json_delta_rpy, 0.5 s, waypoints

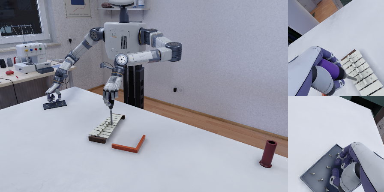R 493 -336 16, 12 29 -95, 92 -39 0, 0, tips 17 35 106, 19 59 108, 6 43 74, -10 40 66, -21 39 60. L 647 200 176, -1 0 -100, -100 0 1, 27, tips 15 -23 124, 24 -64 125, 7 -65 125, -10 -44 56, -22 -42 51. Base. Camera 1510 713 617, -87 -33 -38, -36 93 1

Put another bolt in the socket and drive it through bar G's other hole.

{"right": {"position": {"x": -0.1, "y": -0.1, "z": 0.0}, "thumb": {"thumb_x": 0.0, "thumb_y": -0.2, "thumb_z": 0.1}, "index": {"index_x": 0.0, "index_y": 0.1, "index_z": 0.0}, "middle": {"middle_x": -0.1, "middle_y": 0.7, "middle_z": -0.5}, "ring": {"ring_x": 0.0, "ring_y": 0.0, "ring_z": 0.1}, "little": {"little_x": 0.1, "little_y": -0.1, "little_z": 0.0}}, "left": {"position": {"x": 3.5, "y": -1.0, "z": -0.3}, "grip": 0.13, "thumb": {"thumb_x": 4.0, "thumb_y": -36.0, "thumb_z": -14.0}, "index": {"index_x": -2.4, "index_y": 15.5, "index_z": -5.5}, "middle": {"middle_x": -1.5, "middle_y": 14.8, "middle_z": -6.8}, "ring": {"ring_x": 0.0, "ring_y": 0.0, "ring_z": -0.2}, "little": {"little_x": 0.5, "little_y": 0.1, "little_z": 0.6}}, "base": {"forward": 0.0, "left": 0.2, "turn_left": 0.0}}
